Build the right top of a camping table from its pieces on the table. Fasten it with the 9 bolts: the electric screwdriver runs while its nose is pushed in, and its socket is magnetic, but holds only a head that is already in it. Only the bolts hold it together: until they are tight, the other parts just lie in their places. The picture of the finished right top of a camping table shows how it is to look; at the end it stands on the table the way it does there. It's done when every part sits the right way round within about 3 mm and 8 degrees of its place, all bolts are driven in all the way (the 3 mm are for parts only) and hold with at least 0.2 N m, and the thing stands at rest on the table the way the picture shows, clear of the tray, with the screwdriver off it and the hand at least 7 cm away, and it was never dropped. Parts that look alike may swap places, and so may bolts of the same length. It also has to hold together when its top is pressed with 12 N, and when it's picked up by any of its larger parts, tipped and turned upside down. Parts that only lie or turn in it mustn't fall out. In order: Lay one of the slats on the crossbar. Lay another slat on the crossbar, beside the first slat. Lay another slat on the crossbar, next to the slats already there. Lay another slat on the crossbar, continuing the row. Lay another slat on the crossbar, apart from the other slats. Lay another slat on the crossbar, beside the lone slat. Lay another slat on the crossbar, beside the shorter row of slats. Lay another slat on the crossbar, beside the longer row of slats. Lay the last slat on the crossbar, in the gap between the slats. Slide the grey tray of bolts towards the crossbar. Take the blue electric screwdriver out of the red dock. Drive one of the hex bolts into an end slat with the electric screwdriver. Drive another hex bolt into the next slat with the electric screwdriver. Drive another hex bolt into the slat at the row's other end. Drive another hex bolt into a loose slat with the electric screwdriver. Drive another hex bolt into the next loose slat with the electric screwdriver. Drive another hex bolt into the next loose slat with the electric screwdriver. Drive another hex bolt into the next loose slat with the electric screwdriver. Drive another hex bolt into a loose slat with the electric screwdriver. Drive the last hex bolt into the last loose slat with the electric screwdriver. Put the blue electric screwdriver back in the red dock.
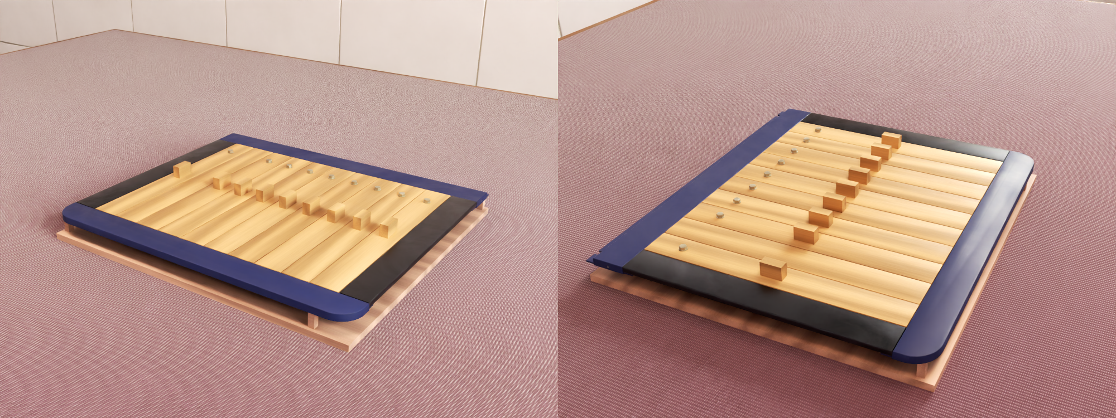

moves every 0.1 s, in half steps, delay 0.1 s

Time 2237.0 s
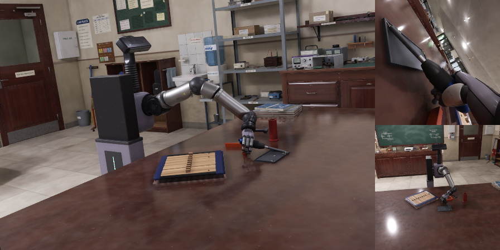C512 R557625680475590465492462408000t511547599i517543601m504531600r491538596e509552738

Ri500487493
Rt513520487
Rt512520488i499489495
Rt511519488i498491496m500498499
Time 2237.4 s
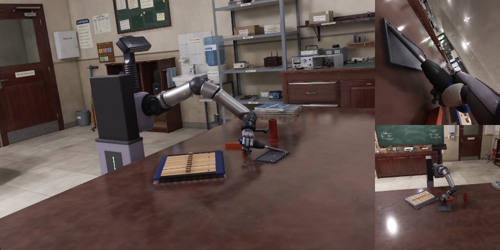C512 R557625680475590465492462408000t513547599i519542600m504532601r491538596e509552738

Ri498492497
Ri498491496
Ri499489494
Ri498490495
hold
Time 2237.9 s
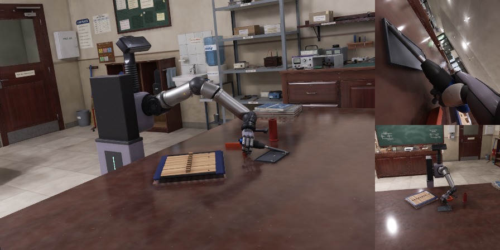C512 R557625680475590465492462408000t512547599i518543601m504532601r491538596e509552738

Ri499489494
Ri500487493m500500501
Ri499488494
Ri498492497m500498499
